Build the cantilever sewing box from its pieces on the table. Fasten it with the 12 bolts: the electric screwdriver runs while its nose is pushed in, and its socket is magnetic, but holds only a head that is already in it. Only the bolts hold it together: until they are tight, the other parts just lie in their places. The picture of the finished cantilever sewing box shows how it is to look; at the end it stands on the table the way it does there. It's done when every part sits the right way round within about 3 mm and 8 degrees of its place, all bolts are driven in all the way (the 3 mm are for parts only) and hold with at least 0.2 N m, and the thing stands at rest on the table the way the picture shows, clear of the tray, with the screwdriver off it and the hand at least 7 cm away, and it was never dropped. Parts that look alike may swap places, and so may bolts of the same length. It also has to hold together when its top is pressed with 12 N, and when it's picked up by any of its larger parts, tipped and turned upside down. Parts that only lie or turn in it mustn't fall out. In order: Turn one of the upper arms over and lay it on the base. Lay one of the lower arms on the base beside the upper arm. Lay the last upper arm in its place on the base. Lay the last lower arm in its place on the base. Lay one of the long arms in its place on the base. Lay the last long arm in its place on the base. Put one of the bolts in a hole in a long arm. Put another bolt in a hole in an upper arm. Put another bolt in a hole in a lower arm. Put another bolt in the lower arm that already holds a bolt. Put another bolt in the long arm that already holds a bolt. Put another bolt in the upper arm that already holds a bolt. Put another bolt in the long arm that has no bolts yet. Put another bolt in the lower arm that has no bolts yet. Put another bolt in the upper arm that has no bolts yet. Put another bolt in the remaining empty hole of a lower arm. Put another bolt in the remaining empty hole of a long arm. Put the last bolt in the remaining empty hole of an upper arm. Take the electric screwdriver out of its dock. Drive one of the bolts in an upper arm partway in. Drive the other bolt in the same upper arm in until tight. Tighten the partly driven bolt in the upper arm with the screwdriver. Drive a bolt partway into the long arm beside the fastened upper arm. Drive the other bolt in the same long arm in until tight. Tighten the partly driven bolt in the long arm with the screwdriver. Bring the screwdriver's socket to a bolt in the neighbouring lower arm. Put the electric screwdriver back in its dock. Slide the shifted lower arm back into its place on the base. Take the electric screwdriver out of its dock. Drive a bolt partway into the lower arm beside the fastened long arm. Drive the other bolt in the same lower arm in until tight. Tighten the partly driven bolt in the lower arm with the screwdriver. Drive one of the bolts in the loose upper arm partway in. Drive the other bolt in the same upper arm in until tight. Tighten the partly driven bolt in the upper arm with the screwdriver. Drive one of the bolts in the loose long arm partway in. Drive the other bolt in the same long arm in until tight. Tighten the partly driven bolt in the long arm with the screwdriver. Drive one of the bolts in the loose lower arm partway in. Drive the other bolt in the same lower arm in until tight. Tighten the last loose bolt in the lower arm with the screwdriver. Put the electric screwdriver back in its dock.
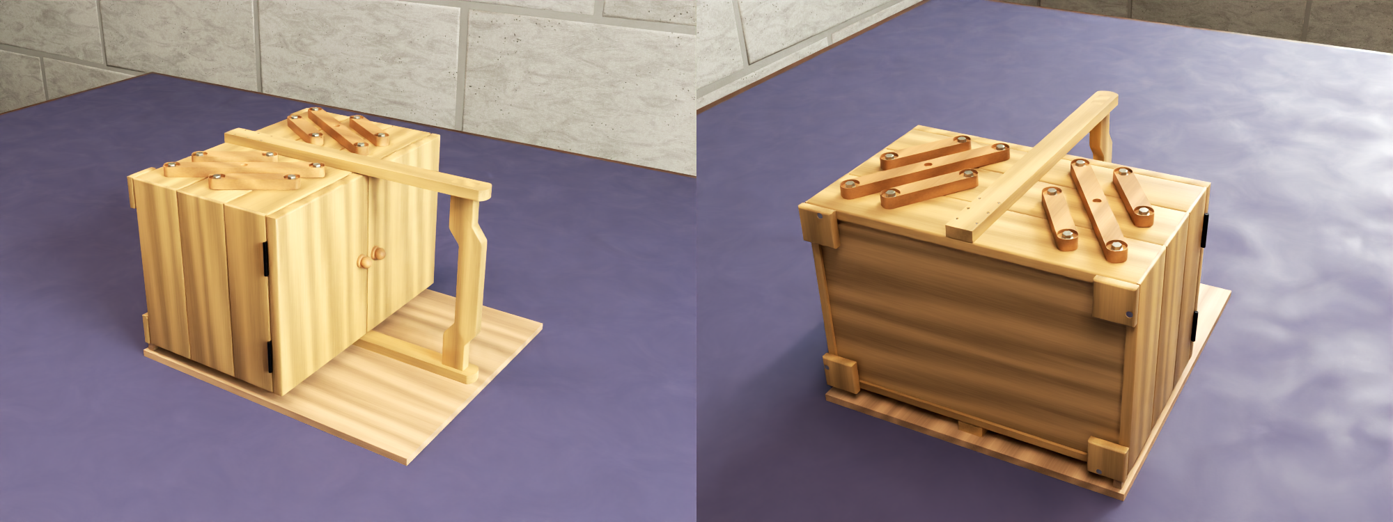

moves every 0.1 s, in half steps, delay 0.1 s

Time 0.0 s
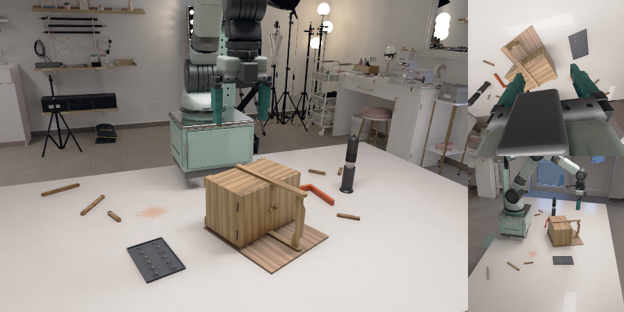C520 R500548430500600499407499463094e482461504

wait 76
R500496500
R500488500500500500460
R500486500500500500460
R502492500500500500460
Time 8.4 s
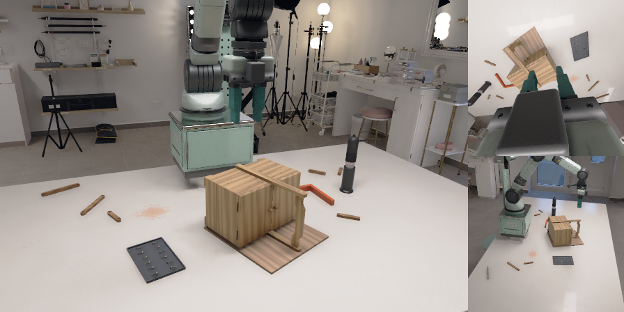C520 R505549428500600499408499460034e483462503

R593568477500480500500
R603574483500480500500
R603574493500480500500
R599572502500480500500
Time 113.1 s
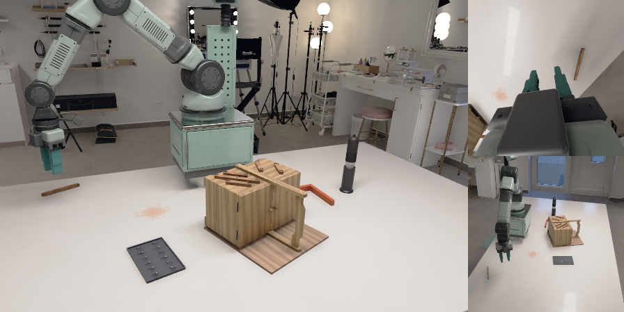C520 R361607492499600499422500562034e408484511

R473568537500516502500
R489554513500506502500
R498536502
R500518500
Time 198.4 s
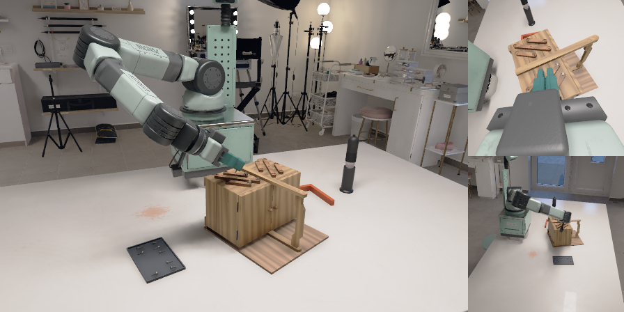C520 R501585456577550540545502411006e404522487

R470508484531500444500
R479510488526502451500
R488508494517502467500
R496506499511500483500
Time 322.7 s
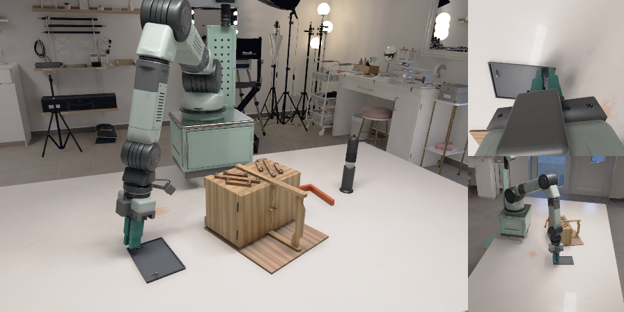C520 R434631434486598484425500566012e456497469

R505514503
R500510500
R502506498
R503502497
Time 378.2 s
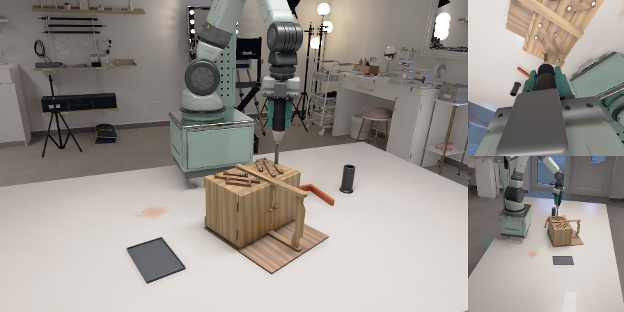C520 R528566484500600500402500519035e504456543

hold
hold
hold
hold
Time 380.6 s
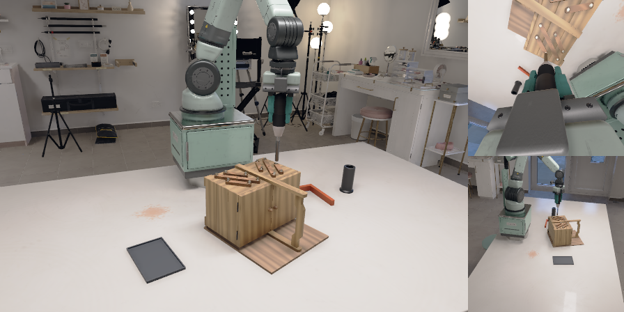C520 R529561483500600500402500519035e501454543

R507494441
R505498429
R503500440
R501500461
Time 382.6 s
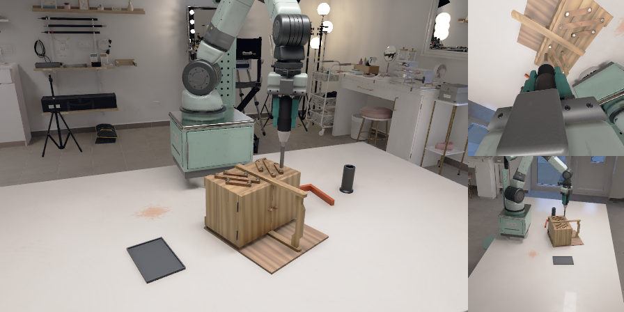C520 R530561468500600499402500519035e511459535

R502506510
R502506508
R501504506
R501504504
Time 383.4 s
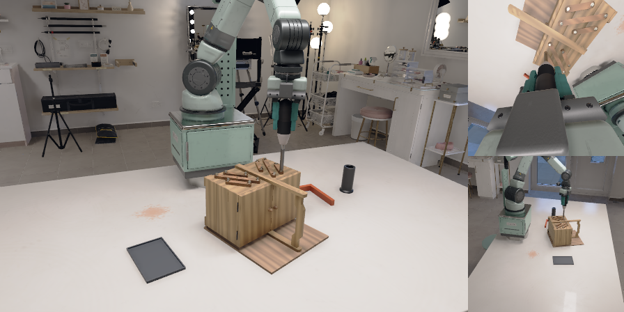C520 R530564470500600499402500519035e511460535

R500508500
R500510500
R500512500
R500512500
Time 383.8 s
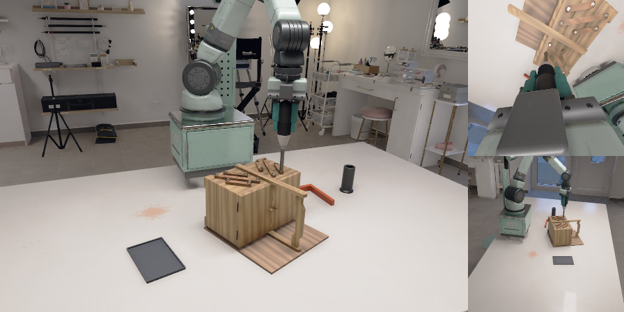C520 R530565470500600500402500519035e511460535

hold
hold
hold
hold
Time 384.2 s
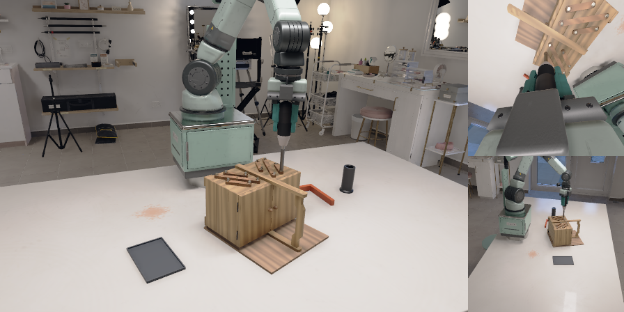C520 R530565470500600500402500519035e512460535

hold
R500508502
hold
R500510502
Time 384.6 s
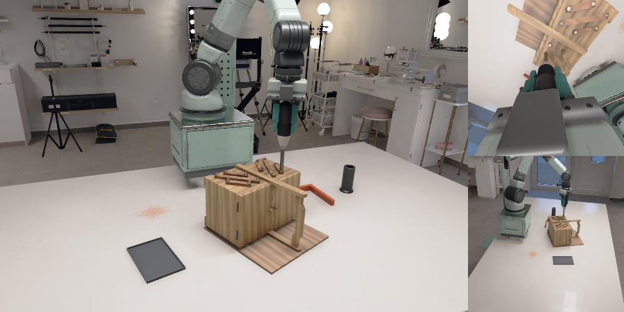C520 R530565470500600500402500519035e512460535

hold
hold
hold
R500506500
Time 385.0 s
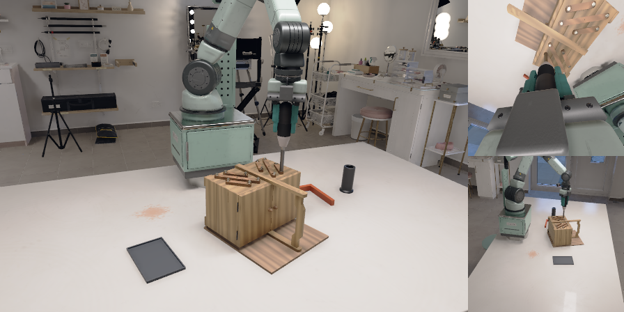C520 R530565470500600499402500519035e512460535

hold
hold
hold
hold
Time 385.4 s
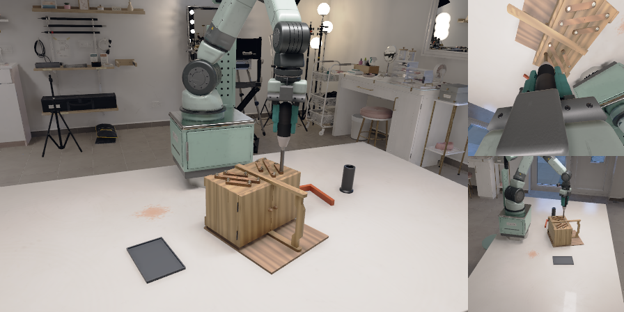C520 R530565470500600500402500519035e512460535

hold
hold
R500506502
hold
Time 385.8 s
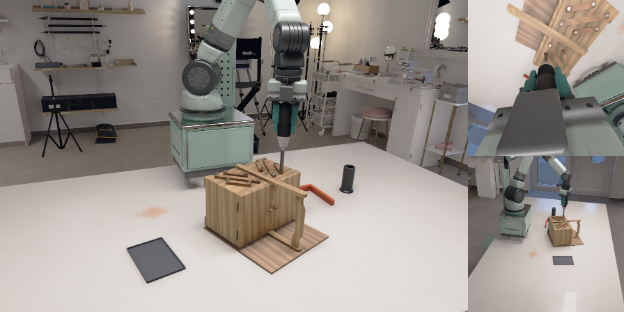C520 R530566470500600500402500519035e512460535

hold
R500508500
hold
R500506502
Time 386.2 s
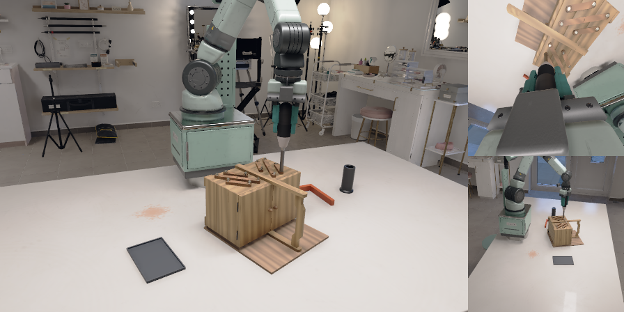C520 R530566470500600500402500519035e512460535

hold
hold
hold
R500506500
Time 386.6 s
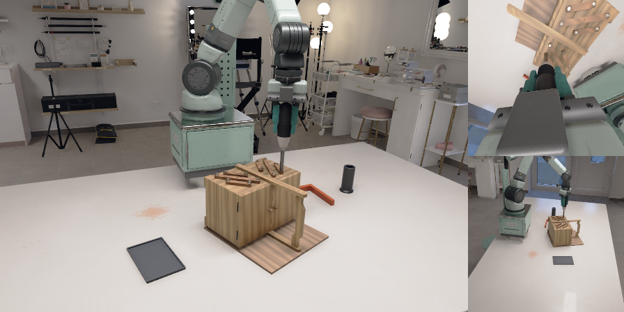C520 R530566470500600499402500519035e512460535

hold
hold
R500508500
hold
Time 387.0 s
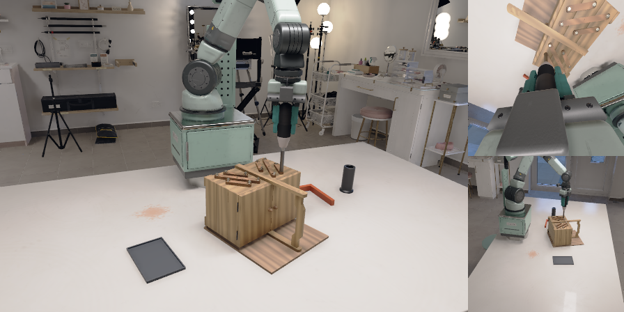C520 R530566470500600500402500518035e512460535

hold
hold
hold
hold
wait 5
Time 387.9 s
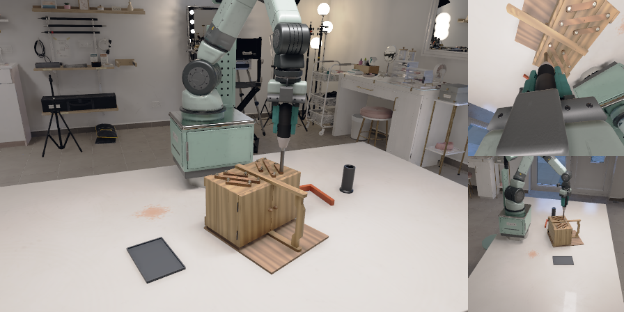C520 R530566470500600500402500519035e512460534

hold
hold
hold
hold
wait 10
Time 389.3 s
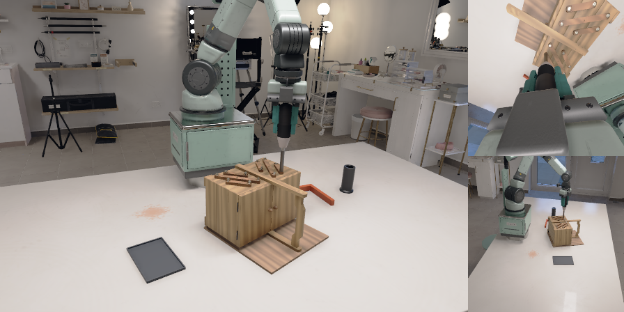C520 R530566470500600500402500519035e512460534

hold
hold
hold
hold
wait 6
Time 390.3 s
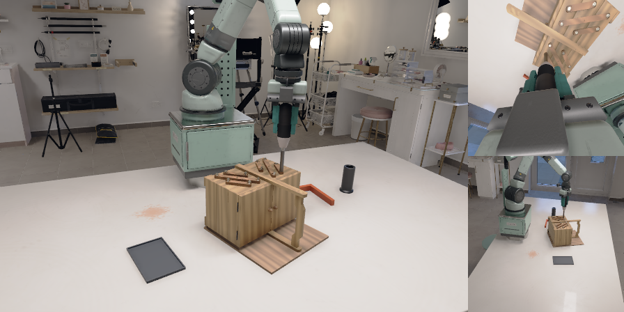C520 R530566470500600500402500519035e512460534

hold
hold
hold
hold
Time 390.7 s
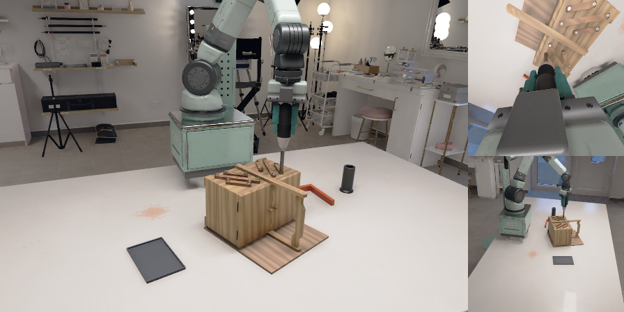C520 R530566470500600500402500519035e512460534

hold
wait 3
R500502502
R500492502
R500482500
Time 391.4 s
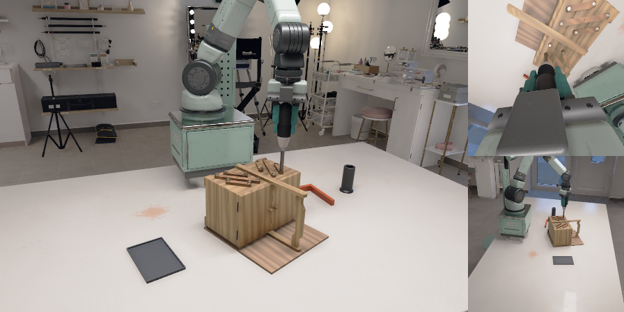C520 R530566470500600499402500519035e512460535

R497472497
R488468484
R476480466
R470492458
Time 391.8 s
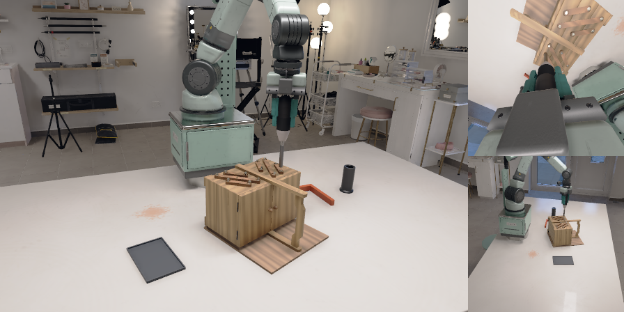C520 R529560468500600499402500519035e509459535

R476498466
R483498479
hold
hold
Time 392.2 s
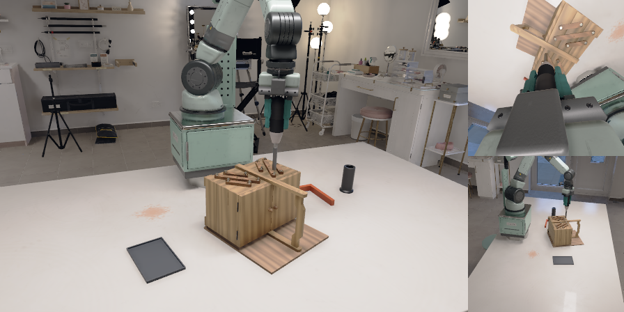C520 R524560462500600500402500519035e510460531

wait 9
R500500502
R501502506
R504504509
R504506509
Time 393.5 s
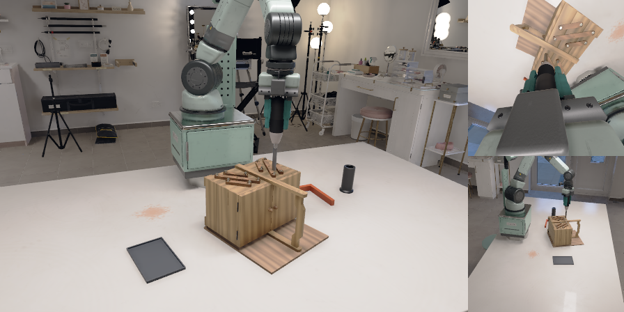C520 R524561463500600500402500519035e510460531

R502506508
R502506508
R501504506
R500504502
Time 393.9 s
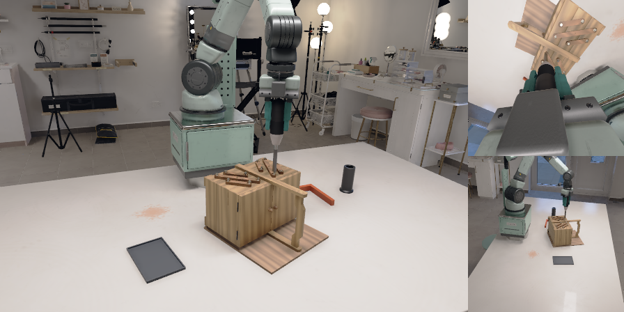C520 R525562464500600499402500519035e510460532

R500504500
R500504500
hold
R498502502
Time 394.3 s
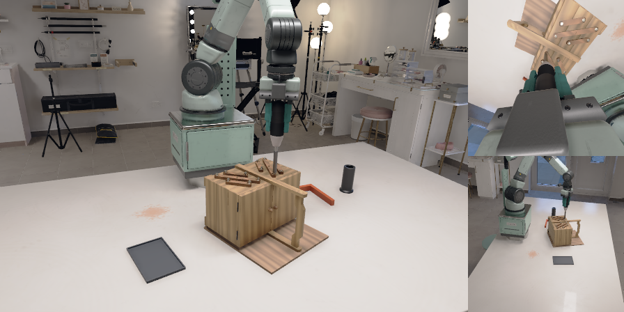C520 R525563465500600499402500519035e510460531

hold
R497502503
R497504503
R498508502
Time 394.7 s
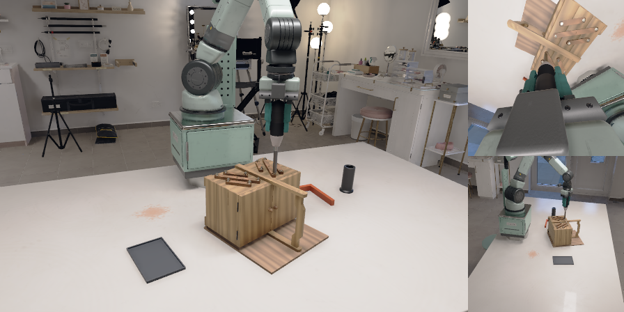C520 R525563465501600499402501519035e510460532

R498512502e516508497
hold
R498508502
R498508502
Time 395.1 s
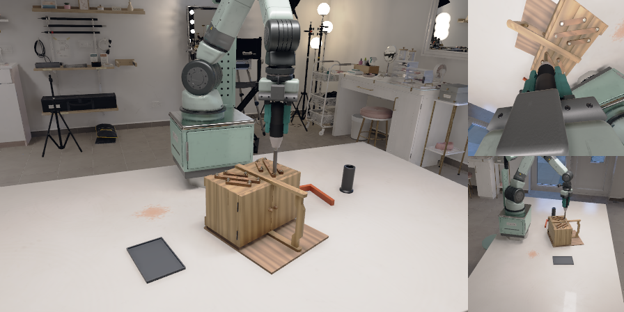C520 R525564465501600499402501519035e510460532

hold
R498508502
hold
hold
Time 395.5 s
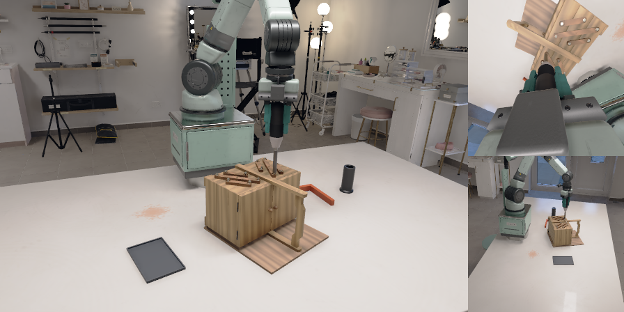C520 R525564465501600499402501519035e510460532

hold
R498510502
hold
hold
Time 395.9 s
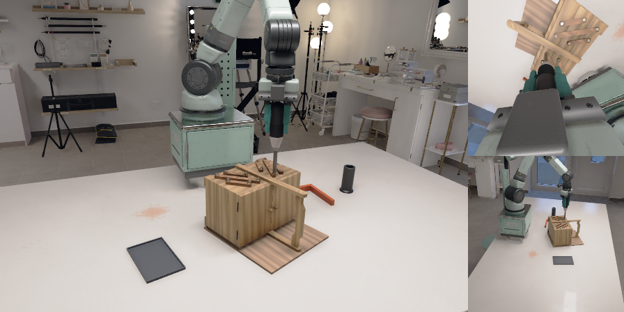C520 R525564465501600499402501519035e510460532

hold
hold
hold
hold
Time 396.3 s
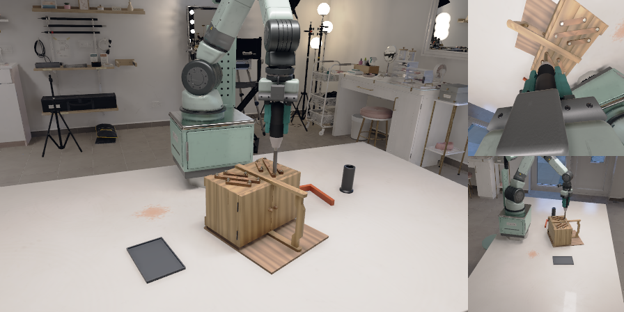C520 R525564465501600499402501519035e510460532

hold
hold
R498506502
R498502502
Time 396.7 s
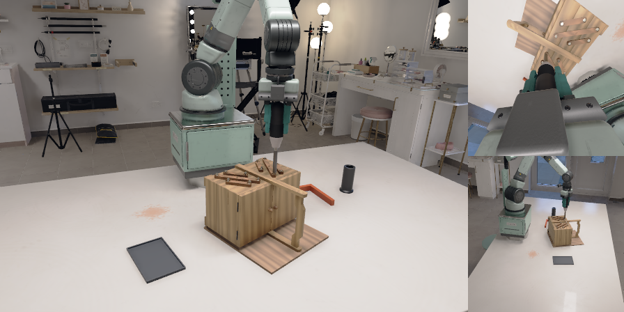C520 R525564465501600499402501519035e510460532

R498498502
R498496502
R498496502
R497498503
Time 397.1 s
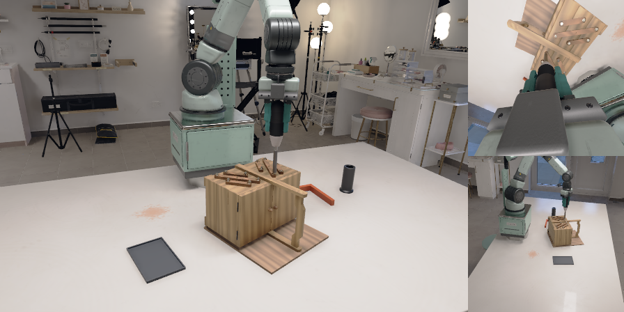C520 R525563465501600499402501519035e510460532

hold
R498500502
R500502502
R500506500
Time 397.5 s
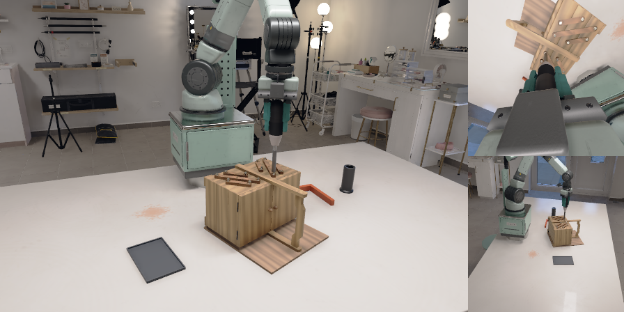C520 R524563465500600499402501519035e510460532

R500512500
R500512500
R498510502
hold
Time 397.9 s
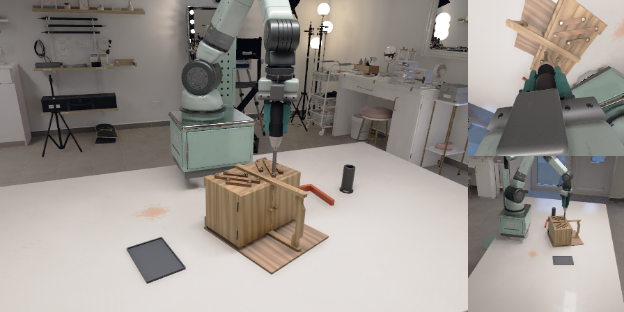C520 R524564465501600499402501519035e510460532

R498508502
hold
hold
R498510502
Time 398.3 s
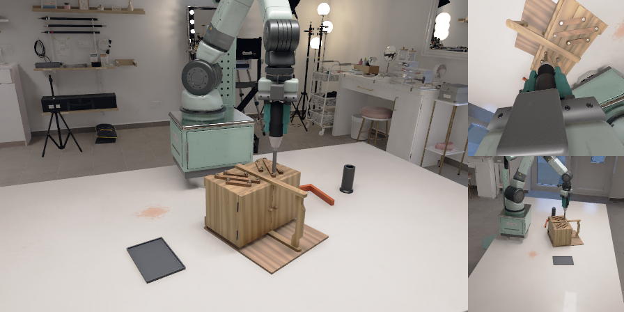C520 R524564465501600499402501519035e510460532

hold
hold
hold
hold
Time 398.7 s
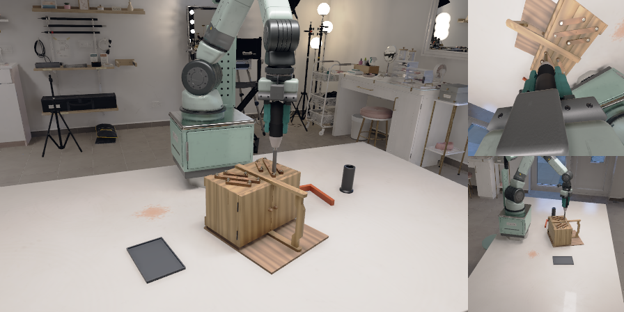C520 R524564465501600499402501519035e510460532

hold
hold
hold
hold
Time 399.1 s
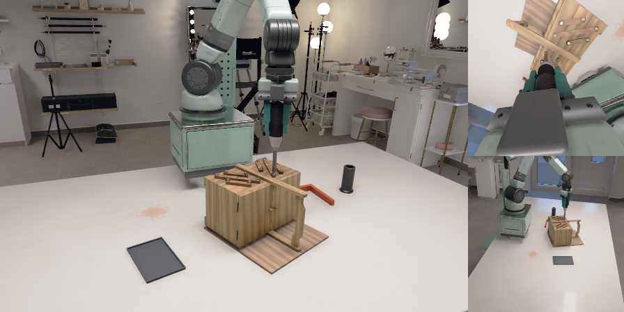C520 R524564465501600499402501519035e510460532

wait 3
R498506502
R498498502
R498488498
R499480494
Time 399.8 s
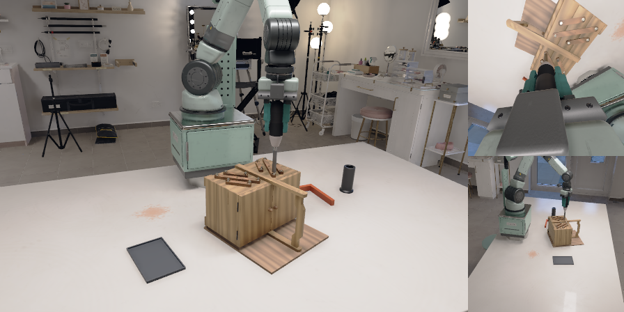C520 R524563465501600499402501519035e510460532

R499480486
R498486482
R498494484
hold
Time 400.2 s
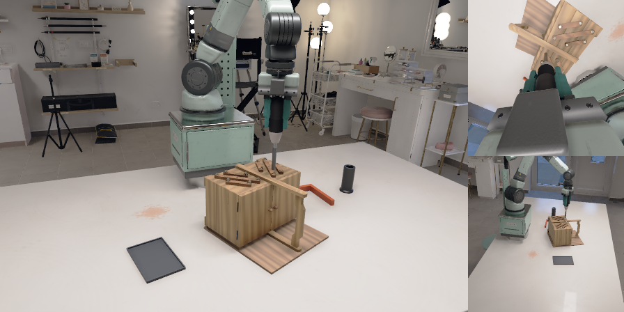C520 R524560462500600500402500519035e510460531

hold
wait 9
R500500502
R501502506
R504504509
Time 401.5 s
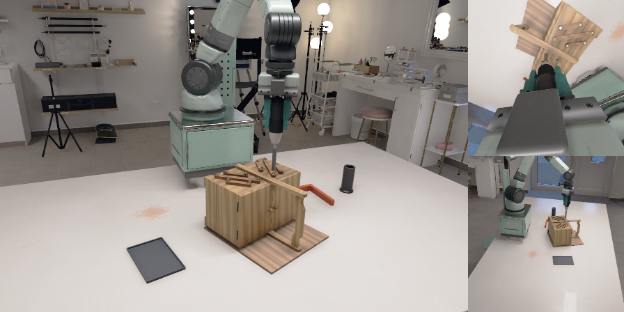C520 R524561462500600500402500519035e510460531

R504506509
R504506507
R501506506
R501504504
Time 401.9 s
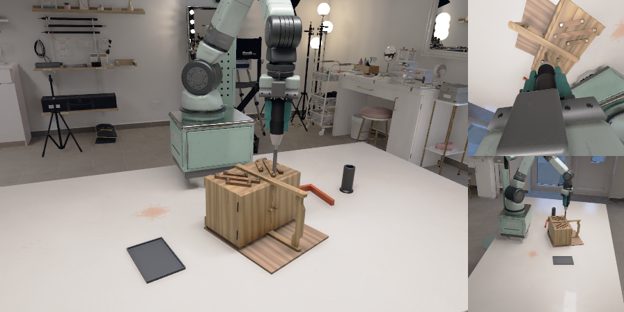C520 R525562464500600499402500519035e510460532

R500504502
R500502500
R500502500
R500502500
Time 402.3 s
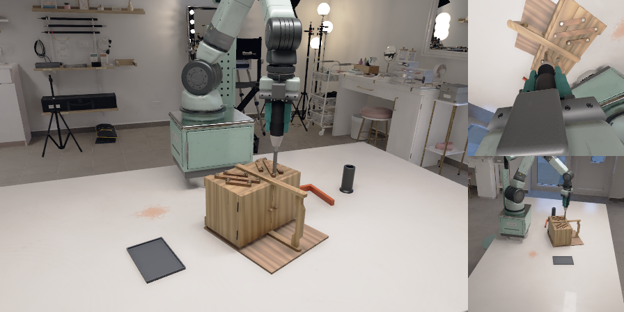C520 R525563465500600500402500519035e510460532

hold
R498502502
hold
R497504503
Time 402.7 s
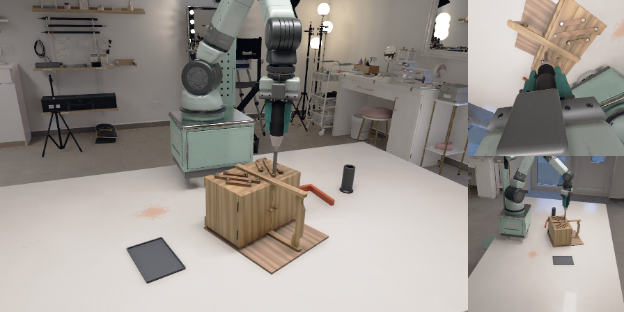C520 R525563465500600499402500519035e510460532

R498508502
R498510502
R498510502
R498510502
